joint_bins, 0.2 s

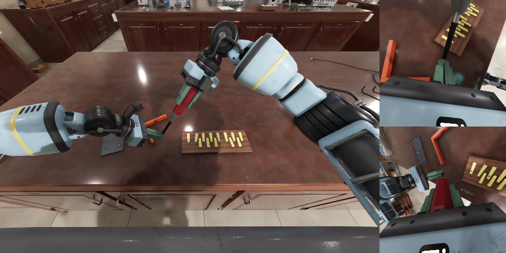R joints 110 14 -63 72 -77 89 36, 553 19 223, -22 54 -81, 30 -75 -59, 33. L joints 115 54 -104 114 -91 31 -12, 511 124 85, 27 -65 -71, -93 -38 0, 2. Torso joints 371. Base. Head 0 50. Camera 204 0 508, 64 0 -77, 0 -100 0

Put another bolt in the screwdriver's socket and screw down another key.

128 128 128 128 128 128 128 0 129 126 129 127 129 130 130 0 128 128 128 128 128 128
